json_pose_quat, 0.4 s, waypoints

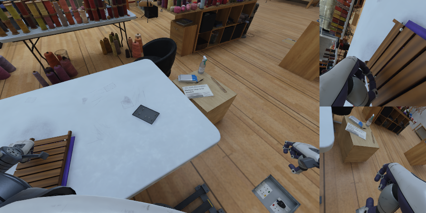R 420 -448 129, 0 0 -100, 100 0 0, 26, tips 16 18 107, 16 76 107, 6 44 75, -10 40 66, -21 39 59. L 224 659 55, -19 36 -91, -87 -49 -1, 0, tips 18 -41 105, 19 -54 107, 7 -45 62, -10 -43 56, -22 -42 51. Base. Head 12 49. Camera 126 16 683, 64 14 -76, 21 -98 0
{"right": {"position": [0.420, -0.448, 0.129], "rotation": [0.001, -0.708, -0.706, -0.001], "gripper": 0.026, "thumb": [0.016, 0.018, 0.107], "index": [0.016, 0.076, 0.107], "middle": [0.006, 0.044, 0.075], "ring": [-0.010, 0.040, 0.066], "little": [-0.021, 0.039, 0.059]}, "left": {"position": [0.224, 0.659, 0.055], "rotation": [0.110, -0.844, 0.494, 0.177], "gripper": 0.000, "thumb": [0.018, -0.041, 0.105], "index": [0.019, -0.054, 0.107], "middle": [0.007, -0.045, 0.062], "ring": [-0.010, -0.043, 0.056], "little": [-0.022, -0.042, 0.051]}, "base": [0.000, 0.000, 0.000], "head": [0.211, 0.862]}

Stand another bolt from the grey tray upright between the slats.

{"right": {"thumb": [0.017, 0.018, 0.107], "middle": [0.006, 0.044, 0.074], "ring": [-0.010, 0.041, 0.066], "little": [-0.021, 0.040, 0.060]}, "left": {"position": [0.200, 0.684, 0.057], "rotation": [0.116, -0.830, 0.513, 0.187], "thumb": [0.018, -0.045, 0.103], "index": [0.020, -0.050, 0.104], "middle": [0.007, -0.045, 0.063], "little": [-0.021, -0.042, 0.051]}, "head": [0.209, 0.862]}
